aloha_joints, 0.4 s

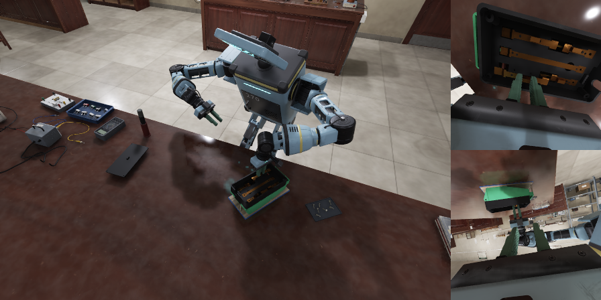R joints 100 58 -73 123 -56 39 -46, 428 -68 243, 0 92 -39, -100 0 0, 30. L joints 132 48 -111 107 -84 78 128, 494 251 127, -2 1 -100, 95 -32 -2, 17. Torso joints 384. Base. Camera 1166 532 1009, -56 -41 -72, -61 79 1
[2.306, 0.840, -1.934, 1.863, -1.459, 1.367, 2.226, 0.15, 1.742, 1.010, -1.283, 2.142, -0.983, 0.675, -0.805, 0.27, 0.384, 0.000, 0.000, 0.000]

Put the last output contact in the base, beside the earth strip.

[2.287, 0.838, -1.940, 1.860, -1.476, 1.351, 2.229, 0.00, 1.742, 1.010, -1.283, 2.142, -0.983, 0.675, -0.805, 0.27, 0.384, 0.000, 0.000, 0.000]
